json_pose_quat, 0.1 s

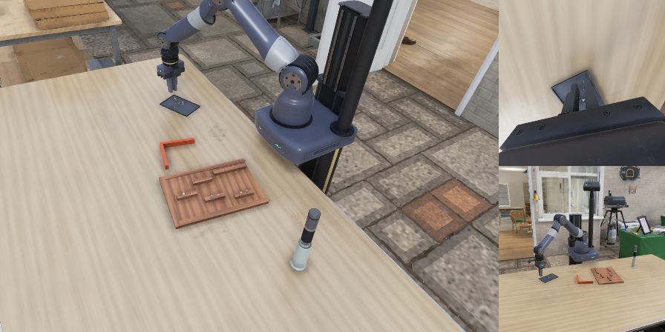R 335 -478 809, 0 1 -100, -96 -28 0, 13. Base. Camera 844 817 1641, -44 -59 -68, -84 54 8
{"arm": {"position": [0.335, -0.478, 0.809], "rotation": [0.001, -0.801, 0.599, 0.004], "gripper": 0.013}, "base": [0.000, 0.000, 0.000]}

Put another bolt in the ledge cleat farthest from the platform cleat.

{"arm": {"position": [0.332, -0.480, 0.807], "rotation": [0.003, -0.760, 0.650, 0.000]}}
